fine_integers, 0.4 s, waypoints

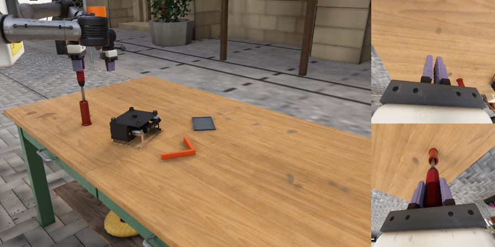R 323 -13 1030, -1 0 -100, -24 -97 0, 30. L 470 330 937, 1 0 -100, 41 -91 0, 8. Base. Camera 401 -1525 1363, 24 89 -39, 96 -26 -2
32334,-1322,103032,-31163,3786,227,3012,47009,33035,93683,-30681,-6608,-115,768,0,0,0

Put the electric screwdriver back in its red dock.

32254,-1297,97493,-31169,3777,231,40,47035,33037,93689,-30679,-6607,-120,884,20,18,-3
